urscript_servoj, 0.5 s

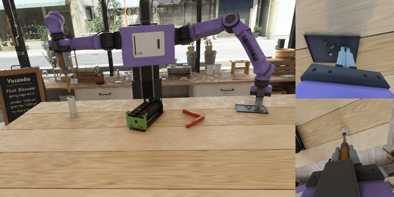R joints 102 110 103 123 -19 -148 95, 302 -475 297, 0 1 -100, -34 -94 -1, 30. L joints 119 52 11 77 -35 -53 -26, 493 519 15, 0 0 -100, 56 83 0, 4. Torso joints 724. Base. Camera 1412 -186 475, -93 12 -35, 14 99 -6
servoj([1.7856, 1.9184, 1.8021, 2.1553, -0.3304, -2.5872, 1.6664]) # right
rq_move(174) # right
servoj([2.0769, 0.9080, 0.1859, 1.3355, -0.6029, -0.9321, -0.4453]) # left
rq_move(244) # left
set_torso([0.724])
set_base([0.000, 0.000, 0.0000])

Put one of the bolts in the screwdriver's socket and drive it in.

servoj([1.7297, 1.7238, 1.9059, 2.1756, -0.2189, -2.5082, 1.8296]) # right
rq_move(255) # right
servoj([2.2978, 0.8767, 0.1045, 1.5113, -0.4754, -1.0117, -0.1033]) # left
rq_move(255) # left
set_base([0.000, 0.000, -0.0002])
